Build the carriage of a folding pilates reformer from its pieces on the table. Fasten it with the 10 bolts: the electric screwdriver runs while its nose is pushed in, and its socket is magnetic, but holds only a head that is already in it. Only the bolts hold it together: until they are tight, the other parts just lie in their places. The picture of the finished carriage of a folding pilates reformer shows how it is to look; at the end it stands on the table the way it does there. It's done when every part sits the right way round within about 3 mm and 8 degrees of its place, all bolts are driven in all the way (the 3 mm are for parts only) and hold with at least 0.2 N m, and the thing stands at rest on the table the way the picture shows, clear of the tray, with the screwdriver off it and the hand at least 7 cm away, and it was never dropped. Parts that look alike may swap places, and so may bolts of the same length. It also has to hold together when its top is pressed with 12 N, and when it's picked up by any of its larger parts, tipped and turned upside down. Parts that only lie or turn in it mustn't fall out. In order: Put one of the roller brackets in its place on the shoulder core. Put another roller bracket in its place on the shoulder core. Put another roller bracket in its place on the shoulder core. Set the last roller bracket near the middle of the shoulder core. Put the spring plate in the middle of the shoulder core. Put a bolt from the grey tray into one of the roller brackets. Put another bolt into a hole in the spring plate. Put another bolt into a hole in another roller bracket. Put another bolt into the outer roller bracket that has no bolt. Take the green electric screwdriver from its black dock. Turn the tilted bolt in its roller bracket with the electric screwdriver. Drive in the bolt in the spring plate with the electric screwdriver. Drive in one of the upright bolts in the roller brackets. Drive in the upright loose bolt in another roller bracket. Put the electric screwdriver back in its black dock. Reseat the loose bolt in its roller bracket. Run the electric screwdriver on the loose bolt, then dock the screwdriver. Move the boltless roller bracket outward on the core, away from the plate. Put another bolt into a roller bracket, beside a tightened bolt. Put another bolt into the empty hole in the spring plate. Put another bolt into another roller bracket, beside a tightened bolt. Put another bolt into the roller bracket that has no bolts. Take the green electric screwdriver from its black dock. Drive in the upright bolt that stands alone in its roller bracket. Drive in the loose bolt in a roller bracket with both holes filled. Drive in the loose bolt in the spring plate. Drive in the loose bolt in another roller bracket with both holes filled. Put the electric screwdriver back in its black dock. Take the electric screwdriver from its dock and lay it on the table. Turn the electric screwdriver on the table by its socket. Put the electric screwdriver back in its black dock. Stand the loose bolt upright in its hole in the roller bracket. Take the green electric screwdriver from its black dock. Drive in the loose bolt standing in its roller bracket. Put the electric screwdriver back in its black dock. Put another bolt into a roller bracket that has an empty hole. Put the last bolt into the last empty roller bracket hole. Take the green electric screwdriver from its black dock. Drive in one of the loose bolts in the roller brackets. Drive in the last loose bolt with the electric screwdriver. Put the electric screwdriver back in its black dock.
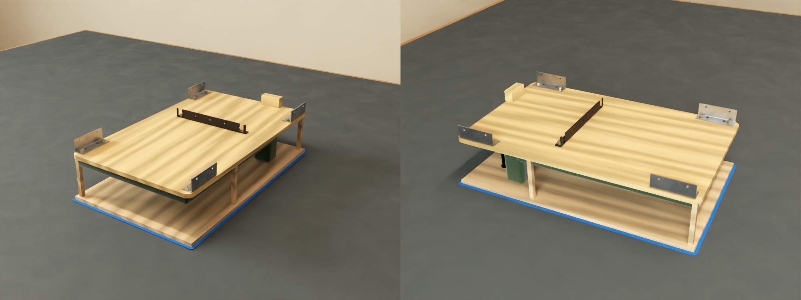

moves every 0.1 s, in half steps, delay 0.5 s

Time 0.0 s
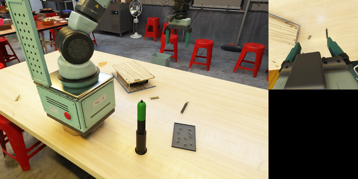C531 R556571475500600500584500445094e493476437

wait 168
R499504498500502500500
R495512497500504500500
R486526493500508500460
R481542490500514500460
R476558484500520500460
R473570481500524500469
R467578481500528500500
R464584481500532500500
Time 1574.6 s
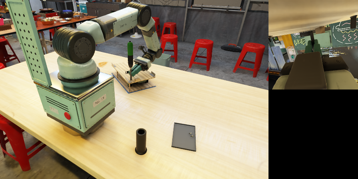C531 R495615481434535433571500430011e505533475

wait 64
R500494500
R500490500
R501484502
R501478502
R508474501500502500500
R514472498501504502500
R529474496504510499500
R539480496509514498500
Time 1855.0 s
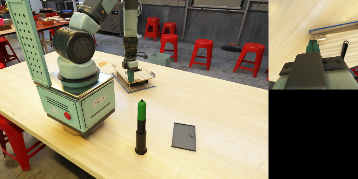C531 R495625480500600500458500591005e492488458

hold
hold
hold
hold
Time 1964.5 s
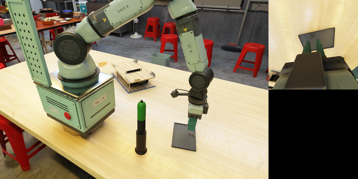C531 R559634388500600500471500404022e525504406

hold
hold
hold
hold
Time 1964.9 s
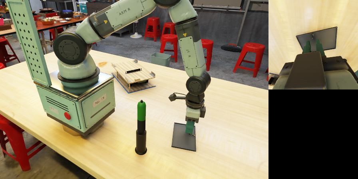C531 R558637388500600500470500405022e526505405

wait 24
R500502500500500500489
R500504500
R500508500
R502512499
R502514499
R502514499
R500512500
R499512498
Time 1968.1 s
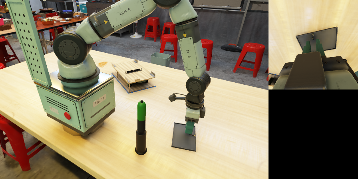C531 R558638388500600500470500405022e526506405

R499510498
R502508499
R502504499
hold
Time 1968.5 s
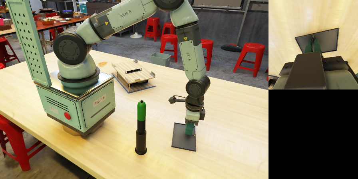C531 R558641388500600500470500405011e527508404

hold
R500500500500500500489
hold
hold
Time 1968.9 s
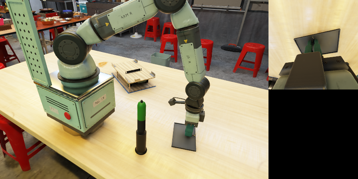C531 R558643388500600500470500405011e528510404

hold
hold
hold
hold
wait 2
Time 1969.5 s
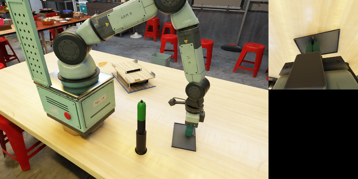C531 R558643388500600500470500405006e528510403

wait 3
R500496500
R500492503500502500500
R500488503500508500500
R498488501500514500500
R498490501500522500500
R500496503500530500500
R501498504500536500500
R503500503500536500500
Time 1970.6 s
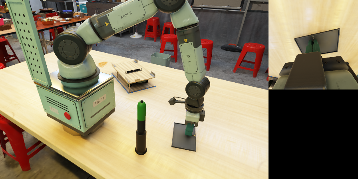C531 R558641388500600500468500405006e527508404

R501500502500536500500
R500500503500536500500
R500500503500534500500
R501502504500534500500
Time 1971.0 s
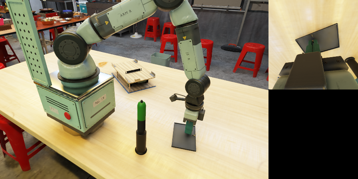C531 R558640388500600500449500414006e527508407

R501502504500536500500
R500500503500536500500
R500500503500536500500
R501500502500536500500
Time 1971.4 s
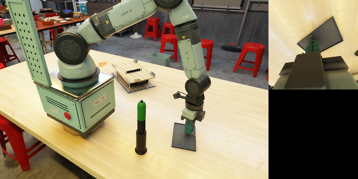C531 R558640389500600500429500430006e527508410

R500502503500536500500
R500502503500534500500
R500502503500528500500
R500502503500522500500
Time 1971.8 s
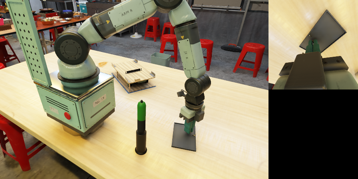C531 R558640390500600500413500451006e528509413

R500506500500514500500
R499512498
R499510498
R499506498500500500514
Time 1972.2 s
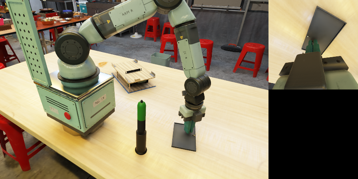C531 R558640390500600500404500473006e528510416

R502502499500500500505
hold
R500500500
hold
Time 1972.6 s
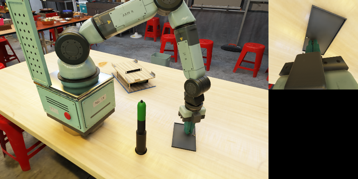C531 R558642390500600500402500479006e529512416

R498496501
R500488500500500500529
R502478499
R503470495
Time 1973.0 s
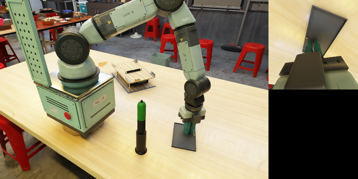C531 R558642390500600500402500479011e529512416

R504464489
R505460485
R502468487
R502478490
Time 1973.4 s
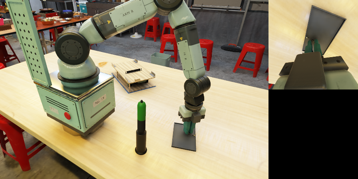C531 R558640390500600500402500479017e528510417

R500490494
R500496497
hold
hold
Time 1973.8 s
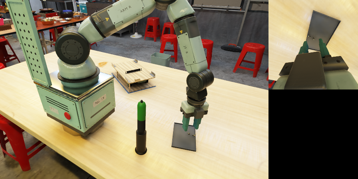C531 R559633388500600500402500479040e526506417

hold
hold
hold
hold
hold
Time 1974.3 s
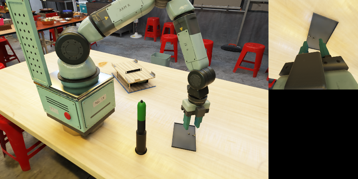C531 R559631387500600500402500479040e525505417

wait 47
R500498500
R498492501
R498486501
R500480503503500500500
R500476503508500501487
R498476501515500502500
R498484501522500504500
R498494501529500506500
R500504503533500508500
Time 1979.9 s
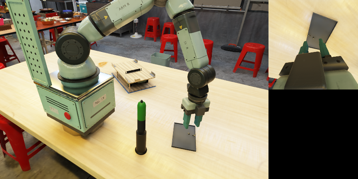C531 R559629387500600501402500479040e524503417

R500508503536500508500
R500510503538500507500
R498510504539500508500
R498508504539502508500
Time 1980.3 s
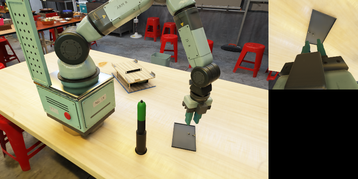C531 R559625388497599516402500479027e524501409

R500506506539502508500
R501506504538500507500
R500506503538500507500
R498506501538500507500
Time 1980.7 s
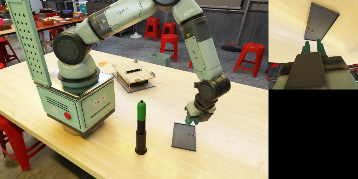C531 R558627388491591541402500479027e526508395

R500504500538502507500
R500504500536502508500
R500506500536500508500
R497508500535500507500
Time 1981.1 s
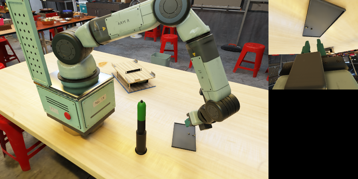C531 R558628389486576564402500479027e528519382

R499514498531500505500
R500518500522500504500
R501522502517500504500
R501520502510502502500
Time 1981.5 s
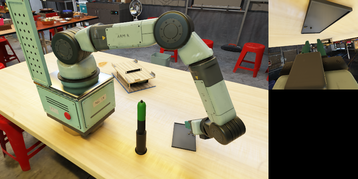C531 R558629389483555582402500479027e528533372

R501518502
R498512501
R500506500500500500500
hold
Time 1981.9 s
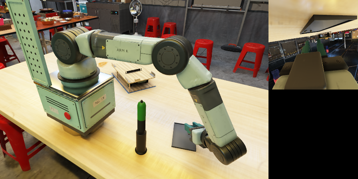C531 R558633389481539590402500479027e527547366

hold
hold
hold
hold
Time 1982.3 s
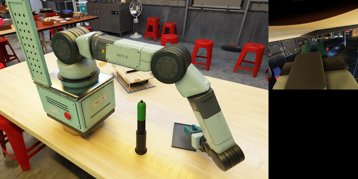C531 R558635389481538591402500480027e527550366

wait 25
R500500500500500500484
R500502500
R500506500
R502510499
R500512497
R500512497
R499512498
R499510498
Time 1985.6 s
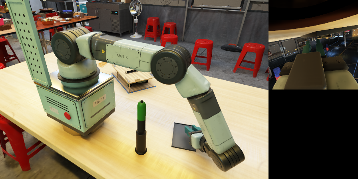C531 R558636389481538591402500480011e527551366

R499508498
hold
hold
R501500502500500500489
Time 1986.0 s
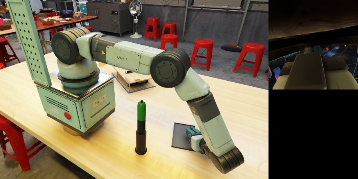C531 R558638389481538591402500480011e526554365

hold
R500500500
hold
hold
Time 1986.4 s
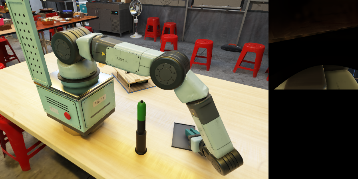C531 R558639389481538591402500480011e526555365

hold
hold
hold
hold
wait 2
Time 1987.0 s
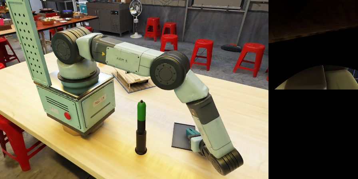C531 R558639389481537591402500480006e526555365

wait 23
R500498500
R500494500
R501486502
R498478504500498500500
R496468511498496501500
R496456522496492501500
R496448538491486502500
R496444554489478502500e521428564
R494446566486474502500
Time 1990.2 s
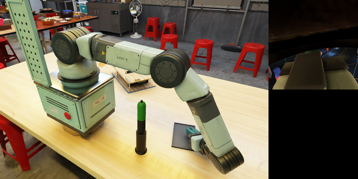C531 R558637389481538591402500480006e527552365

R491448577482470500500
R487452583480468499500
R489458584480468499500
R491462584480468499500
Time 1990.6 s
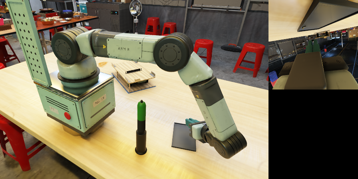C531 R557627396472542586404498471006e530539373

R491466584480466496500
R490472586481466493500
R486476587482468492500
R484478588482468489500
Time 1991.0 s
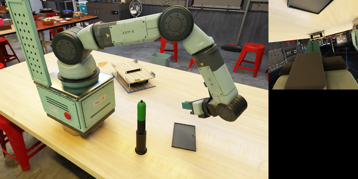C531 R555617413455553572413493451006e532524392

R481480588482468489500
R481482585484470488500
R480486584485470486500
R483488587486468483500
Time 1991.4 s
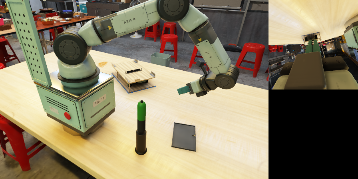C531 R553610431443564551427488433006e530514411

R484490588487470482500
R485490590490470482500
R484490588490470482500
R483492590491468481500
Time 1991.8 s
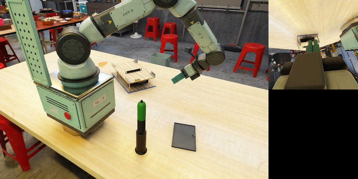C531 R548607450440575529442485420006e524507429

R477494592494468478500
R472496593496470477500
R468500591496472477500
R464502595497470479500
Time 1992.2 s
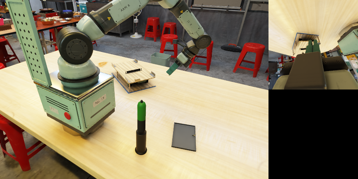C531 R545605468446584510460484410006e516504444

R463504591500470479500
R461504595503470479500
R463506591503472479500
R460508594504472480500
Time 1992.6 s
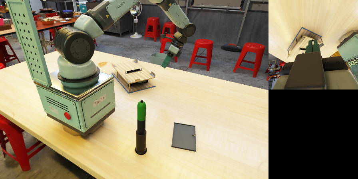C531 R539604487460591496478486403006e506502458

R455510598507472481500
R452514595510472481500
R447516591510472481500
R445518586510472481500
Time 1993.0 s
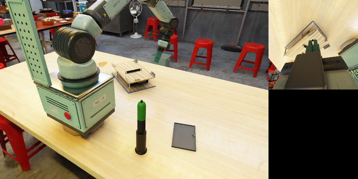C531 R531605506475596489497488401006e495502468

R439520585511474482500
R438526584512474487500
R440532577511476488500
R449534563509480489500
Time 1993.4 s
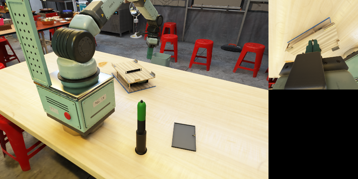C531 R521608526491599491516493402006e484504477

R458536552509484492500
R469538538508488493500
R485534519
R494526508502498499500
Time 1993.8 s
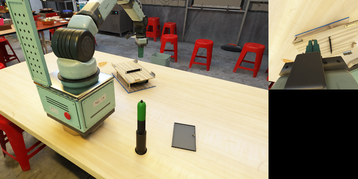C531 R508613543503600498534497406006e474509485

R500518500
R502508499
hold
hold
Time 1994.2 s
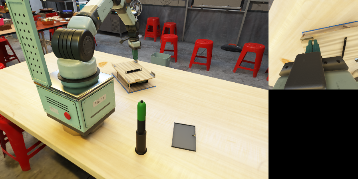C531 R501620551508600503542500409006e469514489

R500500500
hold
hold
hold
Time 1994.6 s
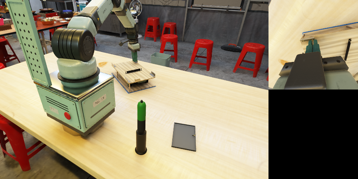C531 R502623551508600503542500409006e470516489

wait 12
R500504500
R500508500
R500512500
R500512500
R500510500
R500508500
R500508500
R500510500
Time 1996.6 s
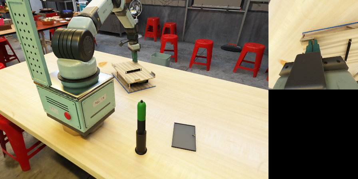C531 R502624551508600503542500409006e470517490

hold
R499508498
R497506500
R497504500
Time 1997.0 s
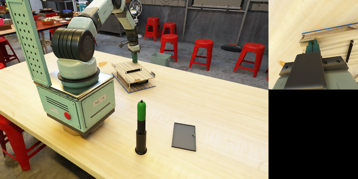C531 R501626551508600503542500409006e470518490

hold
R497506500
hold
hold
